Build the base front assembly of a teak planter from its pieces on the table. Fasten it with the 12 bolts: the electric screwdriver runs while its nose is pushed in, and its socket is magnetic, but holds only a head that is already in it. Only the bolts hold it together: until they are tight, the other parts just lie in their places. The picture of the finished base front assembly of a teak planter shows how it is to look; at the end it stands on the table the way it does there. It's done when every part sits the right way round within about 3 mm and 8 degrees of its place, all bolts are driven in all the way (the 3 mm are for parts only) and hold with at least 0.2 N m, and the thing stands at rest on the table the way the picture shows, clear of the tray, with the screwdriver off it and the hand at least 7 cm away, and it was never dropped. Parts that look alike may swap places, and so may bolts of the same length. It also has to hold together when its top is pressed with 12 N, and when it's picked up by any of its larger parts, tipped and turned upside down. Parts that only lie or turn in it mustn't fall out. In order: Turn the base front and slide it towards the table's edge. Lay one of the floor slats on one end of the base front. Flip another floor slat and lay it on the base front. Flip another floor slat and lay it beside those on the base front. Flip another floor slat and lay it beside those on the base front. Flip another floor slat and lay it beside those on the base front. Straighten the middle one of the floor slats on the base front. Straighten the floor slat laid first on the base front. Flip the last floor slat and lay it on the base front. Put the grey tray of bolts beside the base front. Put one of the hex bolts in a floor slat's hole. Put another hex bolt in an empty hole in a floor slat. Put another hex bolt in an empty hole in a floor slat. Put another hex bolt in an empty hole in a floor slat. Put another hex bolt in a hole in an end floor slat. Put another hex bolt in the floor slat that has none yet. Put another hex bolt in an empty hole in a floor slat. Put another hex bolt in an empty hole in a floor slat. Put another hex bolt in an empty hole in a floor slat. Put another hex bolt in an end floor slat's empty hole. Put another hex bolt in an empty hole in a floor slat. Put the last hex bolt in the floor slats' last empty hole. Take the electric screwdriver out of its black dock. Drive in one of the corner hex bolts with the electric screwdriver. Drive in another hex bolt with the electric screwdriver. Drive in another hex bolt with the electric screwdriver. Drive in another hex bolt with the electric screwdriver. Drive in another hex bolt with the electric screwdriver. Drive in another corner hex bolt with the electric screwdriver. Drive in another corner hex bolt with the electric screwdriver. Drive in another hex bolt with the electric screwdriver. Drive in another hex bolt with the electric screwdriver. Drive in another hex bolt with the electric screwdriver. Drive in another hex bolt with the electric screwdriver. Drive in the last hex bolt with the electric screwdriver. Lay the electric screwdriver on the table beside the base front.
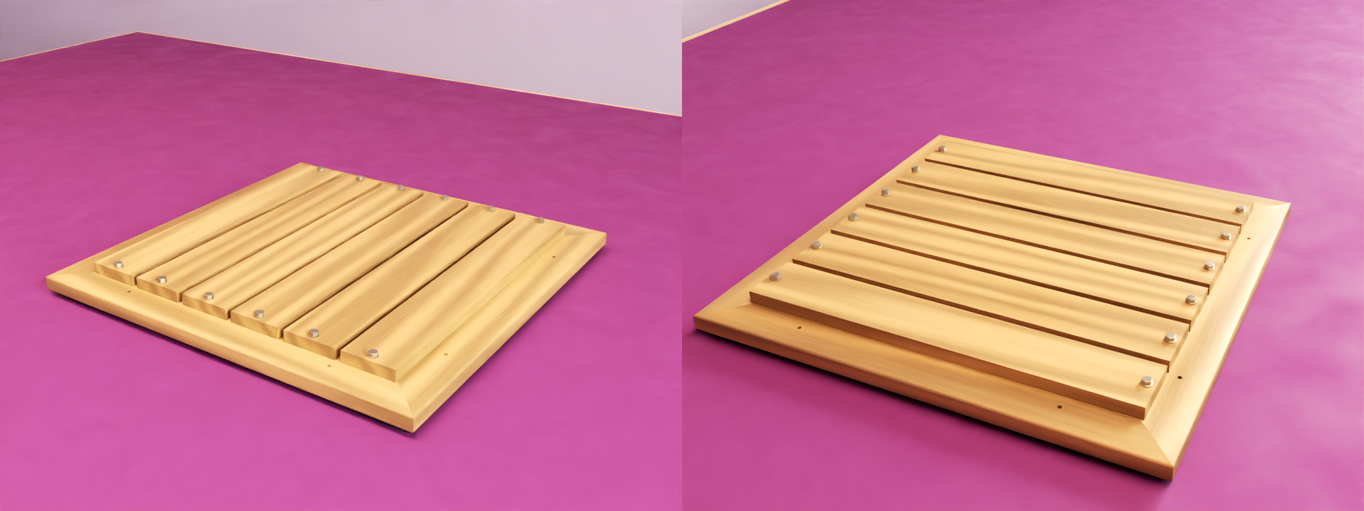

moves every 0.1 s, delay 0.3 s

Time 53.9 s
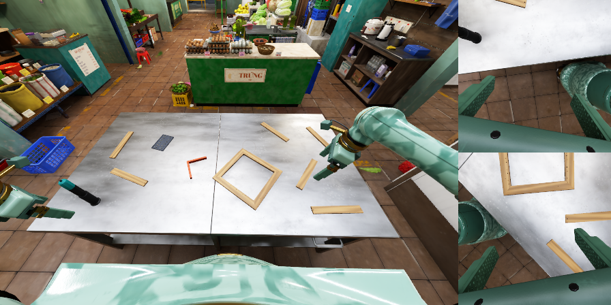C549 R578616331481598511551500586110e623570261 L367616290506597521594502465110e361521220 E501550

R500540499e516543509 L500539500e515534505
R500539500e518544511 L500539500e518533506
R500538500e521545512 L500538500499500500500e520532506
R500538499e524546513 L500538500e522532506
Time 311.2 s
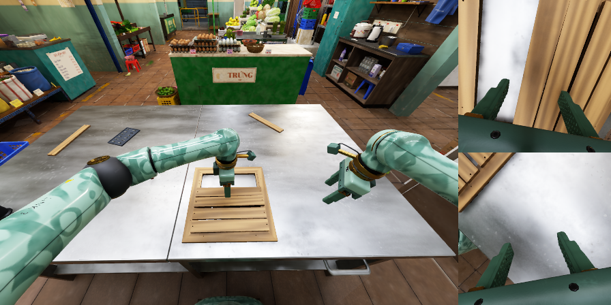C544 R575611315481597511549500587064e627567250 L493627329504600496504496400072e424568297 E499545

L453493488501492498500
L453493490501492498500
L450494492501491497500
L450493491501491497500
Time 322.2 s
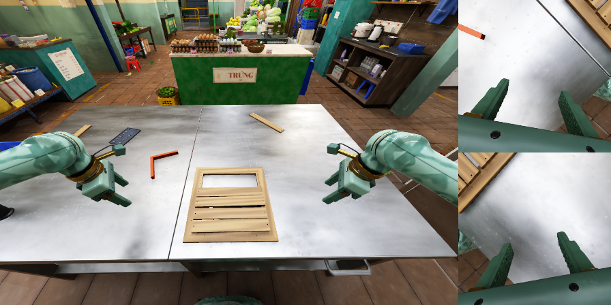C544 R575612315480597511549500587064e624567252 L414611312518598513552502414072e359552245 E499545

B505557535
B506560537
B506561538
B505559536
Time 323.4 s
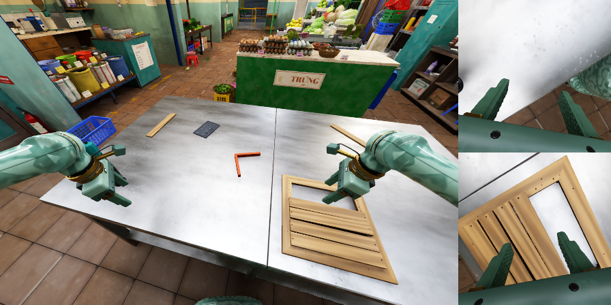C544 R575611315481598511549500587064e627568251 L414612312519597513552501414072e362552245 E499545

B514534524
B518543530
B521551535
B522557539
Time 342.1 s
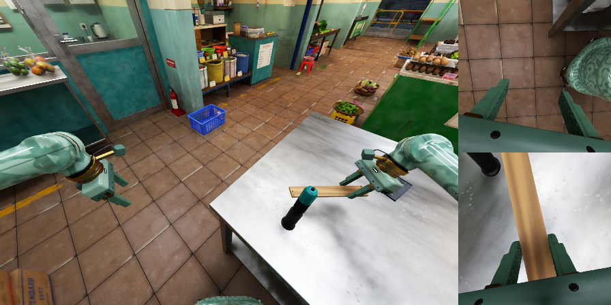C544 R598619321457590499499500600038e626573248 L414612312519597513552501414072e363552245 E499545

B473467474
B471464472
B469461471
B468460470
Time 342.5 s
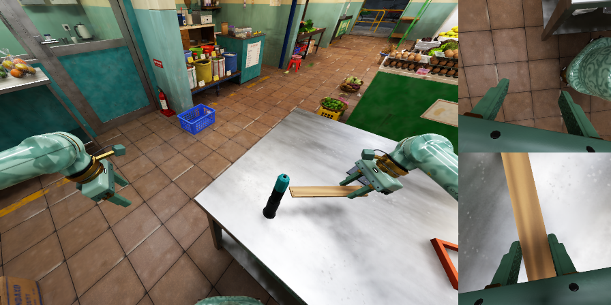C544 R597619321457590500499500600038e625573248 L414612312518597513552501414072e362552246 E499545

B468461469
B469463470
B471464473
B475468476
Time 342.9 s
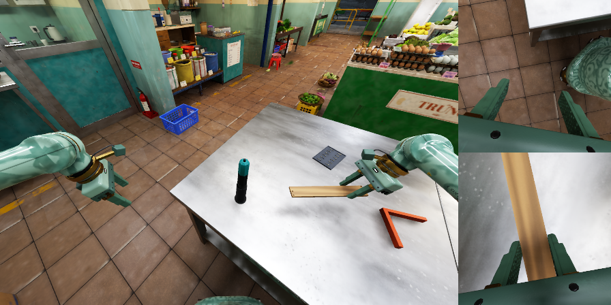C544 R597619322456590500499500600038e625573249 L414611312518598513552501414072e362552246 E499545

B478473479
B483479484
B488485488
B493491493
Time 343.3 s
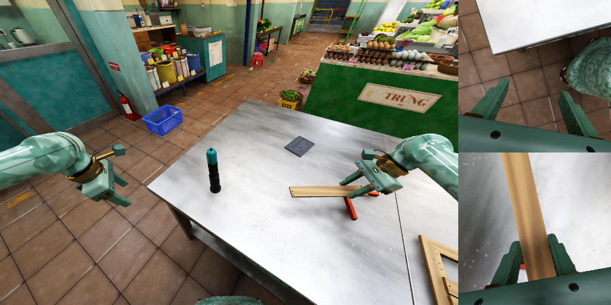C544 R597619322456590500499500600038e625573249 L414611312518598513552502414072e361552246 E499545

B497495497
B497493496
B494487491
B491480486
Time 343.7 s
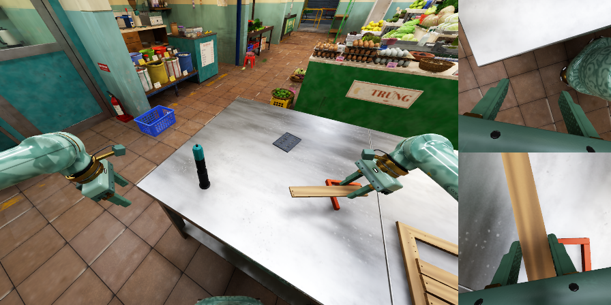C544 R597619322456590500499500600038e625573249 L414612312518598513552502414072e362552246 E499545

B488472482
B485466478
B483461474
B481458471
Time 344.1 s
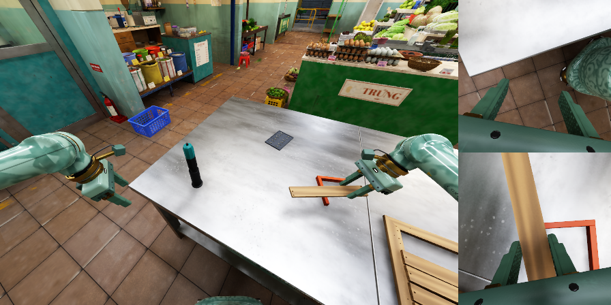C544 R597619321457590500499500600038e626573248 L414612312518597513552501414072e362552246 E499545

B480455470
B479454469
B479454470
B480457471
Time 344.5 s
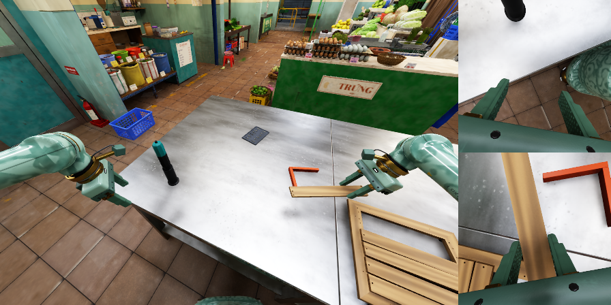C544 R597619321457590500499500600038e625573248 L414612312518597513552501414072e362552246 E499545

B482460473
B484464476
B486469480
B489476484
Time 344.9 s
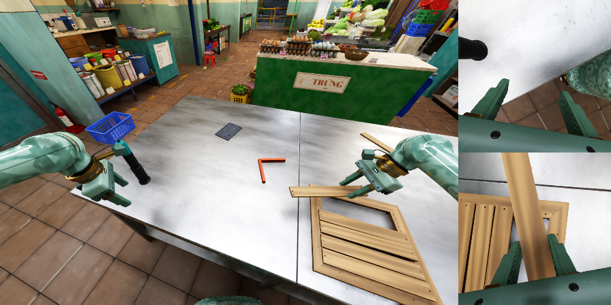C544 R597619322456590500499500600038e625573249 L414611312518598513552502414072e362552246 E499545

B493483489
B497491494
B499495497
B499491495
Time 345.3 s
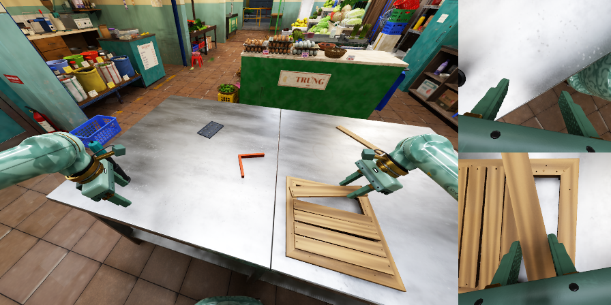C544 R597619322456590500499500600038e625573249 L414611312518598513552502414072e361552246 E499545

B497483489
B496474484
B495465479
B494458475
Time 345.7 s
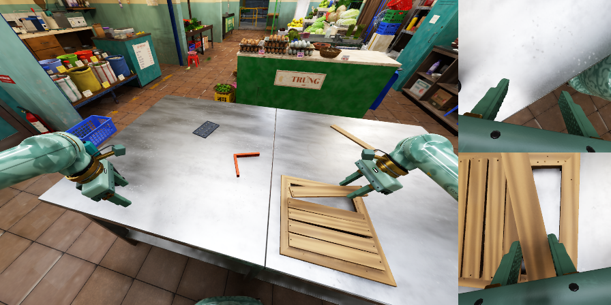C544 R598619321457590500499500600038e626573248 L414612312519597513552501414072e363552246 E499545

B493454472
B492450470
B491448468
B491447468
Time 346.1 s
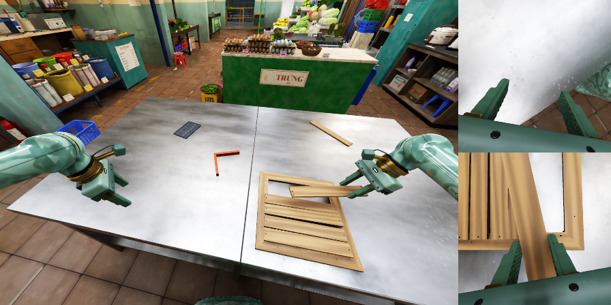C544 R597619321457590500499500600038e625573248 L414612312518597513552501414072e362552246 E499545

B492449469
B492452471
B493458474
B495465478
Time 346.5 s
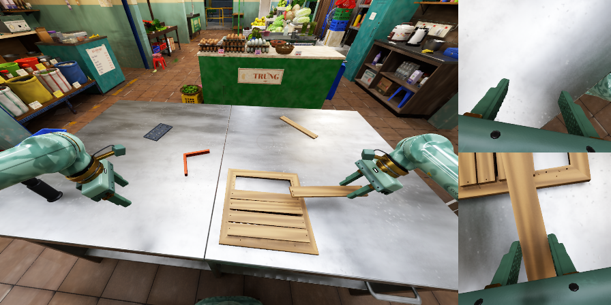C544 R597619322456590500499500600038e622573250 L414612312518598513552501414072e359552244 E499545

B496472483
B497480488
B498489494
hold
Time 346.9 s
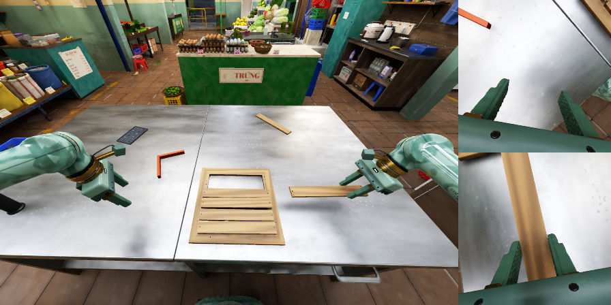C544 R597619322456590500499500600038e625573248 L414611312518598513552502414072e362552246 E499545

hold
hold
hold
hold
